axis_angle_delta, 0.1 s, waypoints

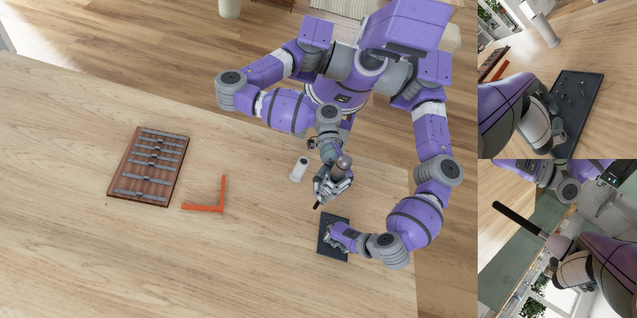R 622 -91 295, 90 -42 -11, 41 91 -8, 0, tips 35 62 104, 20 36 70, 6 36 70, -9 32 65. L 575 61 7, 2 2 -100, 60 80 3, 1, tips 18 -35 106, 19 -58 108, 7 -44 74, -10 -40 66. Base. Camera 1021 -255 902, -59 -5 -81, -26 96 13

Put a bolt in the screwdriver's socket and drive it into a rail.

right position: 0.0 0.0 0.1; rotation: -0.97 0.24 -0.07 0.4; thumb: -0.1 0.3 -0.2; index: 0.1 1.2 -1.0; middle: 0.0 0.6 -1.5; ring: 0.0 0.9 -1.3
left position: -0.1 0.2 -0.2; rotation: 0.95 -0.01 -0.32 0.6; gripper: 0.1; thumb: 0.0 0.1 0.0; index: 0.0 0.0 0.0; middle: 0.0 0.0 0.0; ring: 0.0 0.0 0.0
base: 0.0 0.0 0.0
